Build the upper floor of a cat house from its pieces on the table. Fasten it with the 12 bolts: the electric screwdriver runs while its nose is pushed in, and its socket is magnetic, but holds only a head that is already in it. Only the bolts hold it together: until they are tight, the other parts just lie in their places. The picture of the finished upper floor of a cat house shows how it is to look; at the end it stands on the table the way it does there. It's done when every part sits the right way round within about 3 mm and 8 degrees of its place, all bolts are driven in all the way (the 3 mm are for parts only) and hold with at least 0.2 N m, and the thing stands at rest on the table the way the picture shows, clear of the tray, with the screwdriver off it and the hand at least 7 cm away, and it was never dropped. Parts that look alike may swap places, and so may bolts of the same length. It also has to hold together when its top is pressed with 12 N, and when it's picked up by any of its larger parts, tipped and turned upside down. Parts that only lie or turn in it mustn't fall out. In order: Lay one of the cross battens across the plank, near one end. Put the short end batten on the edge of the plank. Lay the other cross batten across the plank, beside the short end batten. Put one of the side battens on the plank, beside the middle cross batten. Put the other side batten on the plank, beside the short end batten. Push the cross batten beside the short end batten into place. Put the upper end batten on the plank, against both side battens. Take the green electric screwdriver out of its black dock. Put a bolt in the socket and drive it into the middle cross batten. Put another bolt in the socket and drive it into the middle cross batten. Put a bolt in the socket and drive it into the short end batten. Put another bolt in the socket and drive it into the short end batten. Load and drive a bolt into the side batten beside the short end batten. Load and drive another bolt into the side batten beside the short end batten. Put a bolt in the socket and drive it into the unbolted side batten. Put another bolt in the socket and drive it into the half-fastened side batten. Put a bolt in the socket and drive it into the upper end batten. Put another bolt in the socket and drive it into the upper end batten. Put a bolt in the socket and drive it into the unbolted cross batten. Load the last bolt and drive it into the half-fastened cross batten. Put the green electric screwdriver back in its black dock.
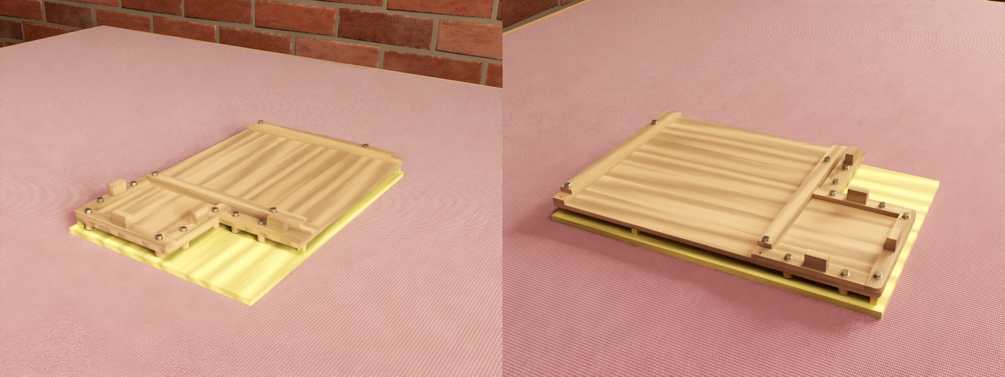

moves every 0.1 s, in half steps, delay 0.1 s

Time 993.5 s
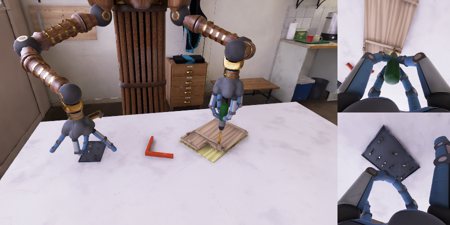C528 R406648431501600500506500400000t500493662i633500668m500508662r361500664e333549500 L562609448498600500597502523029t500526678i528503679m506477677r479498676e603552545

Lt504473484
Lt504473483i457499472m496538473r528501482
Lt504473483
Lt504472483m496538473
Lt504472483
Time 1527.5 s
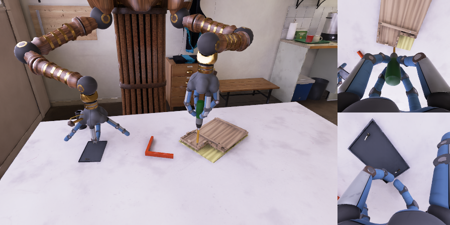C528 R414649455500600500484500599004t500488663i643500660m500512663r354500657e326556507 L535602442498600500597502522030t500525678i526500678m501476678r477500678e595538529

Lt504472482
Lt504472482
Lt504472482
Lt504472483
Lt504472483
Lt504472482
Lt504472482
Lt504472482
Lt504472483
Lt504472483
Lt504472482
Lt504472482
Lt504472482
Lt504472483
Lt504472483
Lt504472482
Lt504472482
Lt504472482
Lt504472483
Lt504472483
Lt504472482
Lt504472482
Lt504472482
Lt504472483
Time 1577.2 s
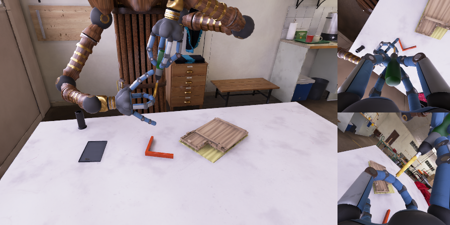C528 R484600469598499519519500402000t500492662i632500667m500507663r367500668e348608535 L492557470477597496594524523029t500525678i525500678m501476678r476500678e591525524

R502496504 L502494504514424502500t504472483e504486504
R503496506 L502496504519416504500t504472483
R502496504 L502496502519414504500t504472482e504484504
R502496502e501504490 L500496502519414504500t504472482
L500494504517414504500t504472483e502480502
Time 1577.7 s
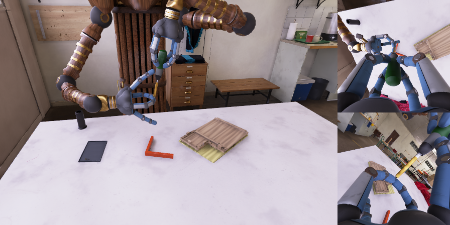C528 R485600469598499519519500402000t500492663i632500667m500507663r367500668e349607536 L492557470477597494553517583029t500525678i525500678m500476678r476500678e593520525

Re501502492 L500496504519414504500t504472483
Rm501498498 L500494504516422502500t504472482e500478500
Re501506492 L498498504512440503500t504472483
R500494502 L500494502504478502500t504472483
L500498504492536499500t504472483e500508500
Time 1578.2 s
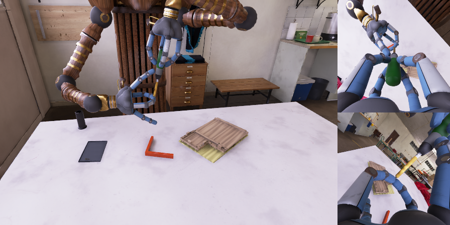C528 R485599469598499519519500402000t500492663i633500667m500507662r368500668e348607535 L492556471480598493481503598029t500525678i525500678m500476678r476500678e593515526

R500494504 L500494504484576498500t504472482
L502496504482586498500t504472482
L502498502482586498500t504472482e498520496
L500498502481588496500t504472483
R498500502 L500498502481588496500t504472483
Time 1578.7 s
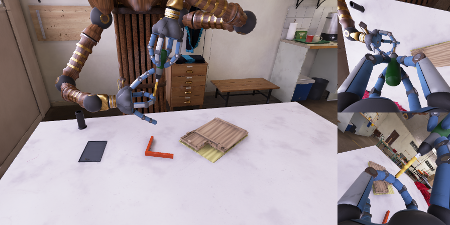C528 R485599469598499519519500402000t500492662i633500667m500507662r368500668e348607535 L492556471477597494534514593029t500525678i525500678m500476678r476500678e593520526

R498500502 L500498504481586496500t504472483e493518495
L500496504481586496500t504472482
L500496504481586496500t504472482e493514493
R500498502 L500498502488554497500t504472483
L500496502502488500500t504472483i460499473
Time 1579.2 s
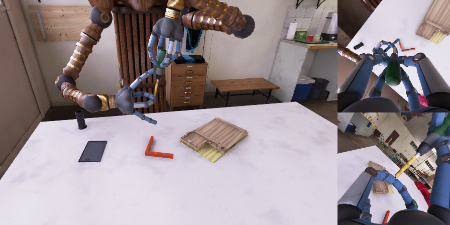C528 R485599469598499519519500402000t500492662i633500667m500507662r368500668e348608535 L492557471477597496594524524029t500525678i525500678m500476678r476500678e592524525

L500494502508462501500t504472483
Rm500498499 L500498504500494500500t504472483i459499472r533499478e500498500
L500496502494522501500t504472483
Lt504472483
L500498502500504500500t504472483
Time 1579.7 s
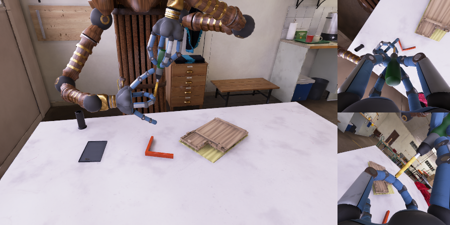C528 R485599469598499519519500402000t500492663i633500667m500507663r368500668e348608535 L492556471477597496594524524029t500525678i525500678m500476678r476500678e592524525

R498500502 Lt504472483
Lt504472483
R500498502 Lt504472483
R500500502 Lt504472483
R498504502 Lt504472483
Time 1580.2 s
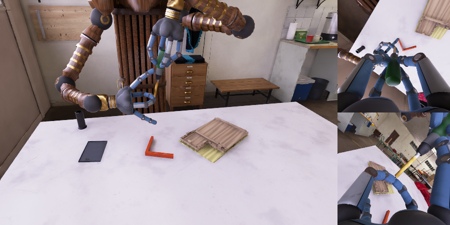C528 R485599469598499519519500402000t500492663i633500667m500507663r368500668e348608535 L492557471477597496594524523029t500525678i525500678m500476678r476500678e592525525

R496506504 Lt504472483
R498508504 Lt504472483
R498506502 Lt504472483
Lt504472483i460499473
Lt504472483
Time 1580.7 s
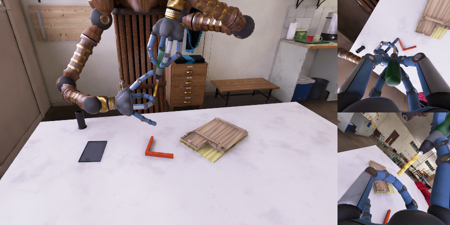C528 R484601469598499519519500402000t500492663i633500667m500507663r368500668e348609536 L492557471476597496594524523029t500525678i525500678m500476678r476500678e592525525

Lt504472482i459499472
Lt504472483
Lt504472483
Lt504472483i460499473
Lt504472483
Lt504472482i459499472
Lt504472482
Lt504472483i459499473
Lt504472483i460499473
Lt504472482
Lt504472483i459499472
Lt504472483
Lt504472482
Lt504472482
Lt504472482
Lt504472483
Lt504472483
Lt504472482
Lt504472482
Lt504472482
Lt504472482
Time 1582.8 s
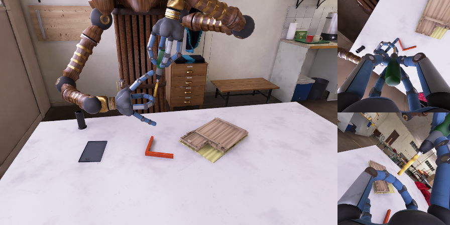C528 R484601469598499519519500402000t500492663i633500667m500507663r368500668e348609536 L492557471476597496594524523029t500525678i525500678m501476678r476500678e592525525

Lt504472482
Lt504472482
Lt504472482
Lt504473482r534500477
Lt504473482
Lt504473483
Lt504473483i460498473
Lt504473483
Lt504473483i459499472m500540472
Lt504473483
Rm499498499 Lt504473483
Lt504473483
Lt504473483
Lt504473483
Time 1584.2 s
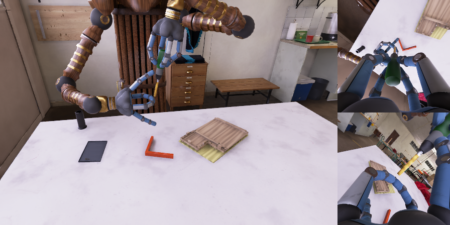C528 R484601469598499519519500402000t500492663i633500667m500507663r368500668e348609536 L492557471476597496594524523029t500525678i525500678m500476678r476500678e592525525

Lt504473483
Lt504473483
Lt504473483
Lt504473483r534499477
R502500504 Lt504473483
R503500508500500498500m500498499 Lt504473483
R505500512500500496500 Lt504473483
R505500512 Lt504473483
R505502510500500498500 Lt504473483
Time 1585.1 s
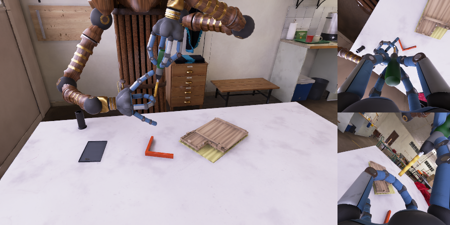C528 R485601470598497519519500402000t500492663i633500667m500507663r368500668e349610537 L492557471476597496594524523029t500525678i525500678m501476678r476500678e592525525

Lt504473483
R500500504 Lt504473483
Lt504473483
R500498504 Lt504473483
Lt504473483
Lt504473483
Lt504473483
Lt504473483
Lt504473483
Lt504473483
Lt504473483
Lt504473483
Rm501498499 Lt504473483
Rm501498498 Lt504473483
Lt504473483
Lt504473483
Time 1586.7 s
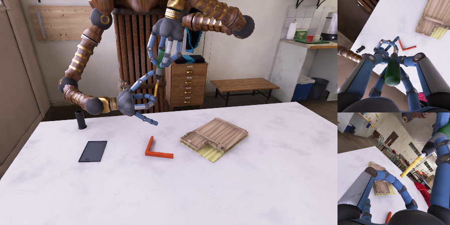C528 R485602471598496519519500402000t500492663i633500667m500507663r368500668e349611538 L492557471476597496594524523029t500525678i525500678m501476678r476500678e592525525

Lt504473483i459498472
Lt504473483
Lt504473483
Lt504473483
Lt504473483
Lt504473483
Lt504473483m500540471
Lt504473483
Lt504473483
Lt504473483
Lt504473483
Lt504473483
Lt504473483
Lt504473483i459499472
Lt504473483
Lt504473483
Lt504473483
Lt504473483
Lt504473483
Lt504473484
Lt504473484
Lt504473484
Lt504473483
Lt504473483
Lt504473483
Lt504473483
Lt504473483
Lt504473483
Lt504473483
Rm500499499 Lt504473483
Lt504473483
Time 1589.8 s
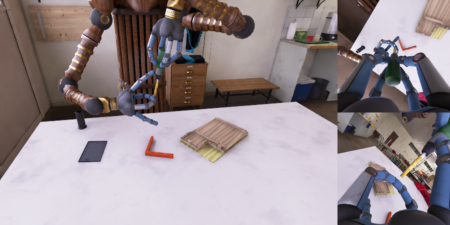C528 R485602471598496519519500402000t500492663i633500667m500507663r368500668e349611538 L492557471476597496594524523029t500525678i525500678m500476678r476500678e592525525

Lt504473483
Lt504473483
Lt504473483
Lt504473483
Lt504473483
Lt504473483
Lt504473483
Lt504473483
Lt504473483
Lt504473483
Lt504473483
Lt504473483
Lt504473483
Lt504473483
R500496500 Lt504473483
R497492494498498502500 Lt504473483
R495490492498498504500 Lt504473483i459498472
R495490494 Lt504473483
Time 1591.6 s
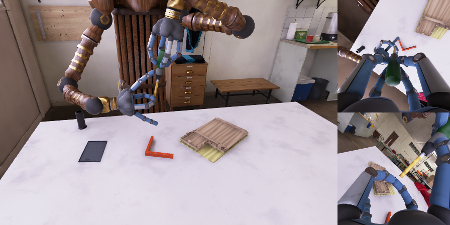C528 R485601470598497520520499402000t500492663i633500667m500507663r368500668e349610537 L492557471476597496594524523029t500525678i525500678m500476678r476500678e592525525

R498490498498502502500 Lt504473484
R500490502 Lt504473483
R500492502500500500500 Lt504473483
R500494502 Lt504473483
R500494502 L500496502t504473484
